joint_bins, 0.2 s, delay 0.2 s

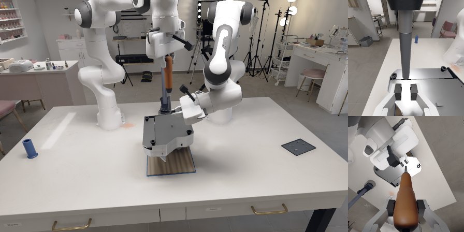R joints 13 2 27 92 0 86 -14, 498 5 500, 0 2 -100, 81 -58 -1, 35. L joints -7 3 29 137 95 63 42, 499 27 287, -1 -96 -27, -100 1 0, 14. Camera 1289 -27 695, -88 6 -47, 7 100 -2

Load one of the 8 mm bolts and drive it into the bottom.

126 134 126 140 125 112 116 79 121 119 120 138 110 132 103 45
